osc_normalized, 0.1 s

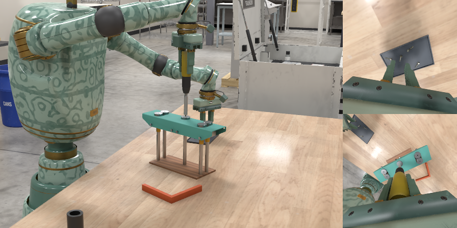R 525 -42 344, 0 0 -100, 81 -59 0, 34. L 505 306 48, 0 0 -100, -60 -80 0, 26. Base. Camera 1033 -1606 635, -32 91 -26, 94 34 1

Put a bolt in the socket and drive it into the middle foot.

[0.001, 0.003, -0.007, -0.009, 0.001, -0.009, 0.56, 0.000, 0.000, 0.000, 0.000, 0.000, 0.000, 0.53, 0.000, 0.000, 0.000]
